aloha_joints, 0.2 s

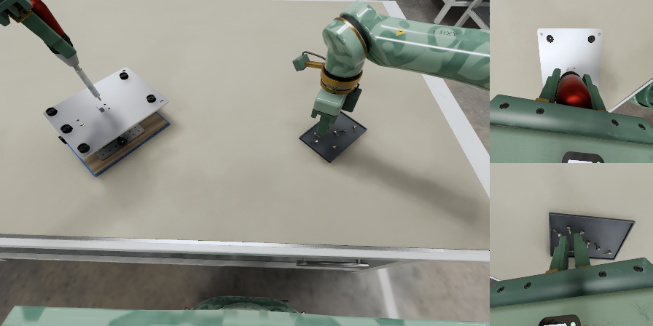R joints 100 34 -94 94 -129 106 -35, 544 -171 41, -4 -8 -100, 88 -47 0, 11. L joints 112 61 -80 93 136 -111 15, 569 328 221, 16 -22 -96, -81 -58 0, 36. Torso joints 198. Base. Camera 199 2 454, 51 1 -86, 3 -100 0
[1.957, 1.064, -1.402, 1.626, 2.375, -1.931, 0.268, 0.33, 1.739, 0.587, -1.648, 1.635, -2.243, 1.858, -0.613, 0.10, 0.198, 0.000, 0.000, 0.000]

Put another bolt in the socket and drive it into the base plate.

[1.959, 1.064, -1.402, 1.627, 2.377, -1.932, 0.270, 0.00, 1.739, 0.586, -1.649, 1.634, -2.244, 1.859, -0.614, 0.09, 0.198, 0.000, 0.000, 0.000]
